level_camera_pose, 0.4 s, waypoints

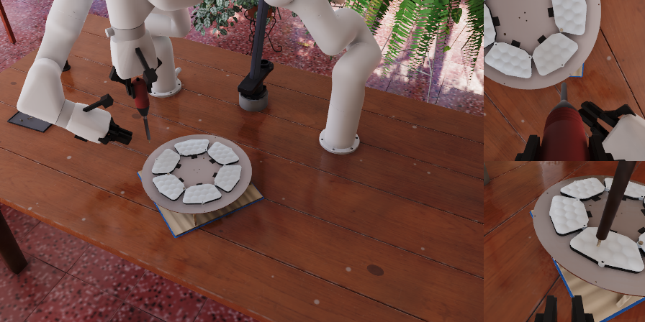R -346 898 1013, 84 53 5, 9 -5 -99, 11. L -264 705 987, -1 100 0, -84 -1 -54, 36. Camera 1015, 0 70 71, 100 0 0
R414725503584553505509495401011 L434676497499600500416499446036

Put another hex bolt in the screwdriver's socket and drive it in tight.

R393727517566575497525474407009 L448679478499600500417500445000
